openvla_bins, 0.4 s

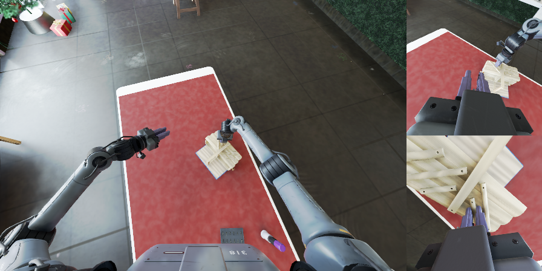R 135 34 944, 0 36 93, -100 -6 3, 11. L -190 -19 680, 60 -37 71, 71 66 -26, 17. Base. Head 0 69. Camera 1048, 0 -36 -93

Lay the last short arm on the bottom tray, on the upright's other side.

128 128 128 128 128 128 70 128 128 128 128 128 128 46 128 128 128 128 128
